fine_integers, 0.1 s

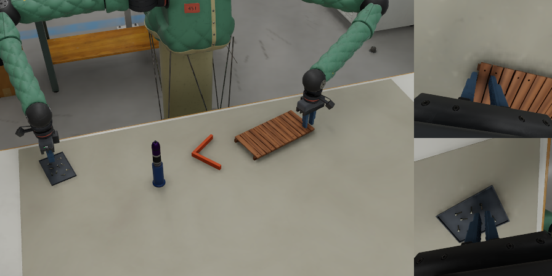R 558 -716 39, 0 0 -100, -100 1 0, 10. L 653 303 34, 5 2 -100, 30 -95 0, 25. Base. Camera 1988 -552 1357, -70 22 -68, 29 96 1
55756,-71611,3888,22118,-22302,12,954,65251,30290,3423,-30963,-4818,-828,2515,0,0,0

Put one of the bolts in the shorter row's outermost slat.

55751,-71734,3495,22215,-22205,-9,921,65250,30290,3417,-30969,-4822,-845,2515,-1,-6,1
